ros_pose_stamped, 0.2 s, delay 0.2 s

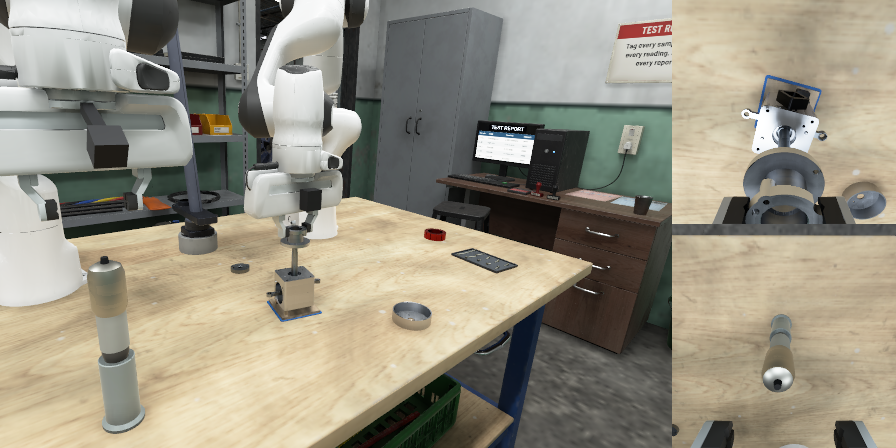R 547 -327 284, 0 0 -100, 0 -100 0, 62. L 427 16 169, 0 0 -100, -3 100 0, 41. Camera 1004 -402 389, -71 64 -28, 66 75 5
right_pose: {position: {x: 0.5471, y: -0.3265, z: 0.2840}, orientation: {x: -1.000, y: -0.001, z: 0.001, w: 0.001}}
right_gripper: {position: 0.0618}
left_pose: {position: {x: 0.4274, y: 0.0160, z: 0.1687}, orientation: {x: -0.015, y: 1.000, z: -0.002, w: 0.001}}
left_gripper: {position: 0.0408}

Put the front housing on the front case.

right_pose: {position: {x: 0.5470, y: -0.3266, z: 0.2840}, orientation: {x: -1.000, y: -0.001, z: 0.001, w: 0.001}}
left_pose: {position: {x: 0.4274, y: 0.0159, z: 0.1600}, orientation: {x: -0.018, y: 1.000, z: 0.001, w: 0.000}}
left_gripper: {position: 0.0311}
